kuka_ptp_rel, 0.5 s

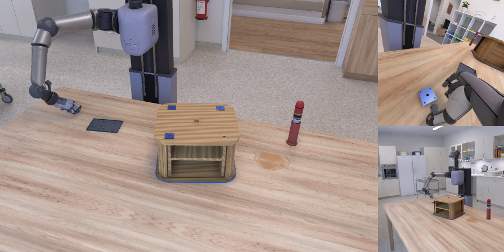R joints 100 38 24 76 -13 -68 -105, 378 -221 25, -44 -9 -89, -20 98 0, 29, tips 13 11 91, 13 68 91, 5 37 62, -8 34 55. Torso joints 775. Base. Camera 1578 758 912, -79 -25 -56, -31 95 1

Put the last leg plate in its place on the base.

PTP_REL {A1 0.38, A2 -11.07, A3 0.00, A4 2.05, A5 -12.23, A6 -4.68, A7 -11.28}
GRIP(29.1)
